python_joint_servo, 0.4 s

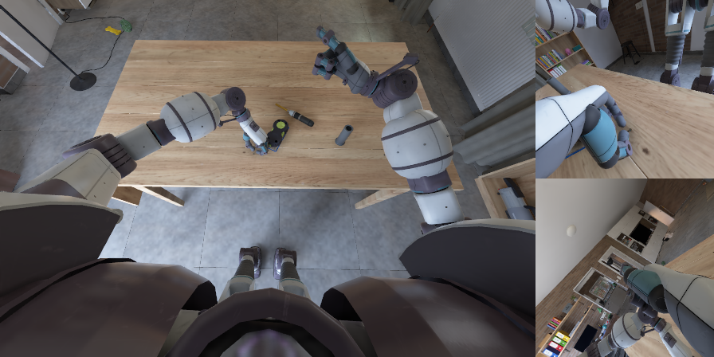R joints 26 37 -16 110 122 -53 23, 557 -82 1161, -42 90 6, 91 42 4, 0, tips 71 123 96, 33 57 70, 7 55 66. L joints 53 35 -66 87 92 -76 -74, 529 82 766, -13 5 -99, 42 91 -1, 0, tips 24 -43 133, 27 -73 135, 8 -54 93. Torso joints 550. Base. Camera 109 3 1503, 36 2 -93, 6 -100 0
right.servo_j([0.454, 0.644, -0.275, 1.912, 2.125, -0.931, 0.394])
right.gripper.move(0.000)
right.move_thumb(0.071, 0.123, 0.096)
right.move_index(0.033, 0.057, 0.070)
right.move_middle(0.007, 0.055, 0.066)
left.servo_j([0.933, 0.616, -1.157, 1.519, 1.597, -1.330, -1.286])
left.gripper.move(0.000)
left.move_thumb(0.024, -0.043, 0.133)
left.move_index(0.027, -0.073, 0.135)
left.move_middle(0.008, -0.054, 0.093)
torso.move(0.550)
base.move(0.000, 0.000, 0.000)

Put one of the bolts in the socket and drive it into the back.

right.move_index(0.033, 0.058, 0.069)
right.move_middle(0.007, 0.056, 0.065)
left.servo_j([0.927, 0.620, -1.160, 1.520, 1.598, -1.329, -1.297])
left.move_thumb(0.024, -0.044, 0.133)
left.move_index(0.026, -0.074, 0.136)
left.move_middle(0.008, -0.055, 0.094)
